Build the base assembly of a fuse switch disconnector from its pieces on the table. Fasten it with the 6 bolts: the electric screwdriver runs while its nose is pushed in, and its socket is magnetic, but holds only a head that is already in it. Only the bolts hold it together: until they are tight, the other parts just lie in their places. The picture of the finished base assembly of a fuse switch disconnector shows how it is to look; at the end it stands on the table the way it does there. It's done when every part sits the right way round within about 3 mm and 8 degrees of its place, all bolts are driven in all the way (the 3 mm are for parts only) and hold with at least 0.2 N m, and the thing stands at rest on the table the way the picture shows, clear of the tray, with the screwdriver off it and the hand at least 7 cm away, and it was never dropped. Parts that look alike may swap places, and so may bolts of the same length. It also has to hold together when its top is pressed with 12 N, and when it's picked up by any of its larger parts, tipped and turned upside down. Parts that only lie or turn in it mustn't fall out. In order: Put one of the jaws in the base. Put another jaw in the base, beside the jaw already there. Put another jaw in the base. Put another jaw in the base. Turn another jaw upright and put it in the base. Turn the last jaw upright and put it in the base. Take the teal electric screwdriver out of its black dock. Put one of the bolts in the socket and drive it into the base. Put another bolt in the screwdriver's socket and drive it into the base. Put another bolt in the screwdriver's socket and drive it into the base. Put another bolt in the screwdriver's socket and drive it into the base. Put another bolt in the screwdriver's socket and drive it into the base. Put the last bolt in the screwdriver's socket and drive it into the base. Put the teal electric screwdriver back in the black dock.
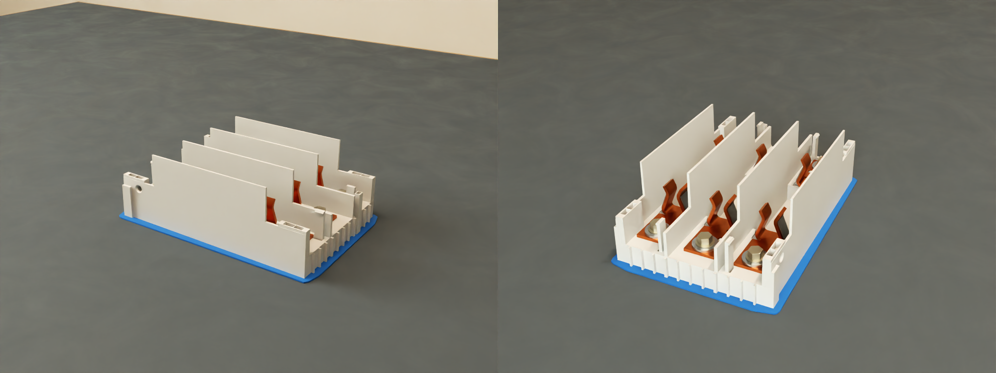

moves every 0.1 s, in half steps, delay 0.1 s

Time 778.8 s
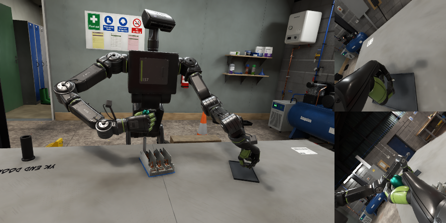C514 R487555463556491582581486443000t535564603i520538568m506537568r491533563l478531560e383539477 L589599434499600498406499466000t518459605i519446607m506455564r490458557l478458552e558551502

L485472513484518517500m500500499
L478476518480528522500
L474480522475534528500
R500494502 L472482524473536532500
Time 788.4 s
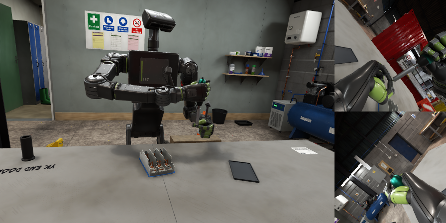C514 R544521472556492582581487443000t535564603i520538567m506537567r491533563l478531560e424528459 L535566457423489437436502577000t518459606i519446608m506455563r490457556l478458551e542580580

L498494500e494502497
L498496502e510498503
Rr498511491l500509488
hold
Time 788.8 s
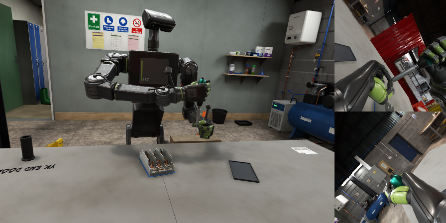C514 R544520472556492582581486443000t535564603i520538567m506537567r491533563l478531560e424528459 L535566456424483437436502577000t518459606i519446608m506455563r490457556l478458551e540581579

L498500502e506500501
L498502502e508500501
hold
hold
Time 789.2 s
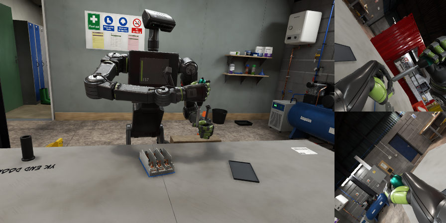C514 R544521472556492582581487443000t535564603i520538567m506537567r490533563l478531561e424528459 L535566457424482438436502577000t518459606i519446608m506455563r490457556l478458551e541581580

hold
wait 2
Lt503482489i505520481
Rm499509491 L498496502t504480488i506521480
Rr499510490l499508488 L498494502t502486492i504516487
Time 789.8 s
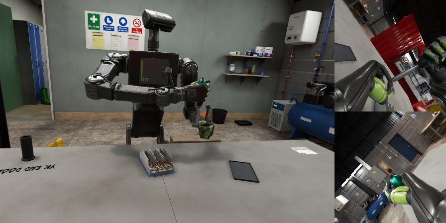C514 R544521472556491582581487443000t535564603i520538567m506537567r490533563l478531561e424528460 L535566457424483438436502577000t518459606i519446608m506455563r490457556l478458551e542581580

Lt501496498i501506497
Lt500501500i500499500
Lt500504500i500497500
Rm500509491 Lt500505500i499495500
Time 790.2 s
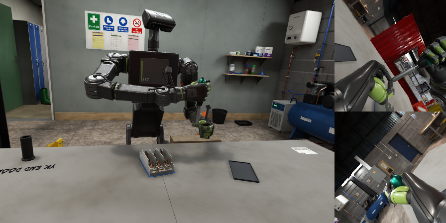C514 R544520472556491582581487443000t535564603i520538567m505537567r491533563l477531560e424528459 L535566457424483438436502577000t518460606i519445608m506455563r490457556l478458551e542581580

hold
Rl501509487 Lm500501505r500502503l501501504
Lt500501500i500499500m500502507r500501503l501501503
Lt500505501i500496500m500502508r500502506l501502506
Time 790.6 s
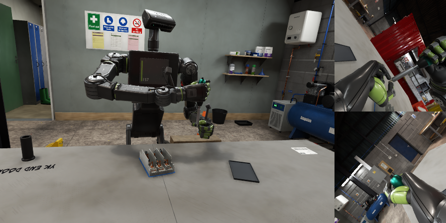C514 R544520472556491582581487443000t535564603i520538567m505537567r491533563l478531560e424528459 L535566457424483438436502577001t518464606i518441608m506456565r490458558l478459553e542581580

Lm500500503r500501503l500500503
Lt500504500m500500502r500500502l500500503
Lm500499503r500500502l500500502
Lm500499504
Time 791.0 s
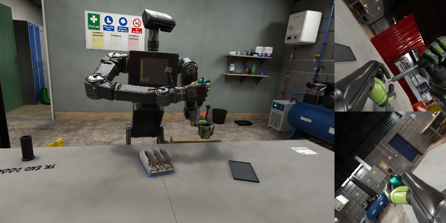C514 R544520472556491582581487443000t535564603i520538567m505537567r491533563l478531560e424528459 L535566457424483438436502577007t518469607i518437608m506457571r490459562l478460557e542581580

L502498504r500500502
Rr499511491 L507500509r500500502l501500501
L515502515
L522504522
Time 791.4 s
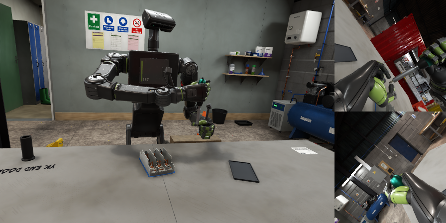C514 R544520472556491582581487443000t535564603i520538567m505537567r491533563l478531560e424528459 L536566458424483437436502577008t518469607i518437608m506456574r490459564l479460559e542580580

L531508529r500501501l500501501
L533510531
L528508525
L518504518
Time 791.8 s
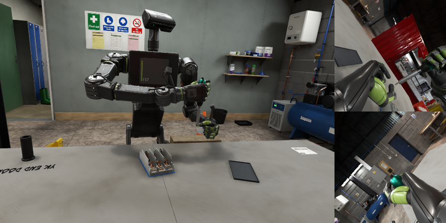C514 R544520472556491582581487443000t535564603i520538567m505537567r491533563l478531560e424528459 L543568463424483438436502577008t518469607i518437608m506456574r490460566l479461560e541579584

Rm500509491 L507500511
L500498504
hold
hold
hold
